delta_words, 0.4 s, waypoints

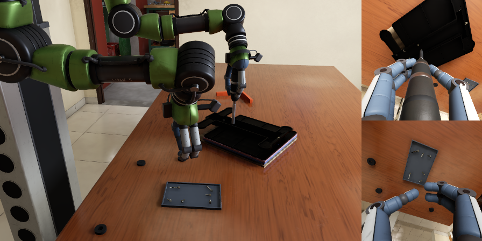R 2 372 609, 0 100 0, 32 0 -95, 9, tips 0 -14 130, 12 13 131, -12 13 131. L 175 344 947, -3 100 0, 23 0 -97, 20, tips 0 19 145, 12 -19 146, -12 -16 145. Base. Camera 511, -1 42 91, 100 2 0

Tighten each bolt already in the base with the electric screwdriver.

R right 0 open 1t500501500i500499500m500499500 L down 10 away 1 tipaway 0 close 15t500468484i500527488m500522490 B500500500
